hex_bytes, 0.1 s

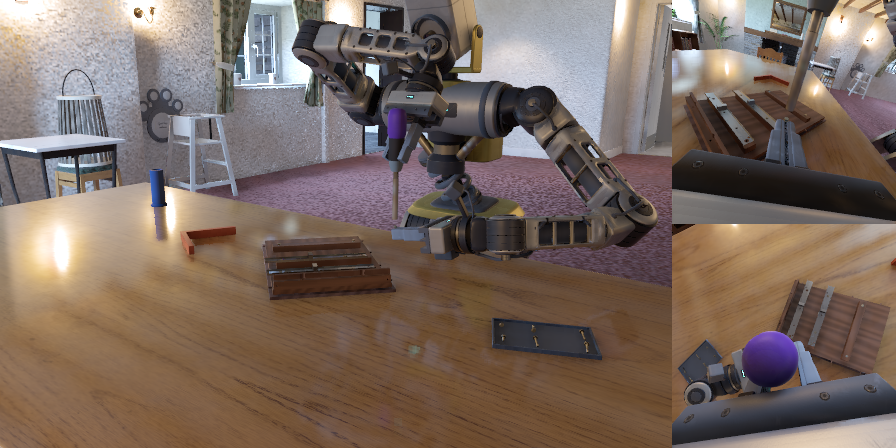R 112 152 1061, -38 86 -34, -66 0 75, 29. L 121 301 1053, -79 16 59, 60 0 80, 2. Base. Camera 1151, 0 26 97, 100 0 0

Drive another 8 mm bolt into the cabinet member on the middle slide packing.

7F6808804800800800FFF800800800800800800FFF800800800
